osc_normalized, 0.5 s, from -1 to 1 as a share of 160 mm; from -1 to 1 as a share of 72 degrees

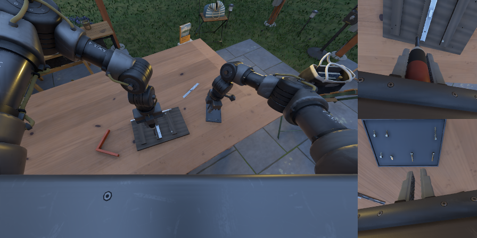R 580 -184 64, 2 10 -99, -99 -10 -3, 13. L 420 126 178, 0 1 -100, 34 -94 -1, 32. Base. Head 0 60. Camera 117 0 750, 50 0 -87, 0 -100 0

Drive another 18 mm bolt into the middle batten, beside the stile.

[0.048, -0.067, -0.148, -0.061, 0.018, -0.128, 0.77, 0.000, 0.002, -0.001, 0.000, 0.000, 0.000, 0.81, 0.000, 0.000, 0.000, 0.000, 0.000]
